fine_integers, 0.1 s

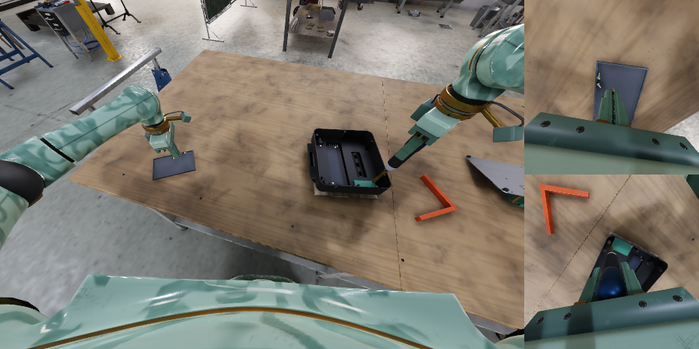R 456 -341 202, 0 0 -100, -62 78 0, 35. L 543 330 44, 1 0 -100, -97 -25 -1, 2. Base. Head 3 58. Camera 161 4 534, 53 2 -85, 5 -100 0
45615,-34106,20157,-10298,29653,-34,3464,54292,32966,4415,-24727,19227,-138,182,0,0,0,461,10107

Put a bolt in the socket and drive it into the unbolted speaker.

45564,-34131,19613,-10306,29697,62,2527,54044,30905,6135,-22411,21970,-848,0,1,24,2,453,10103
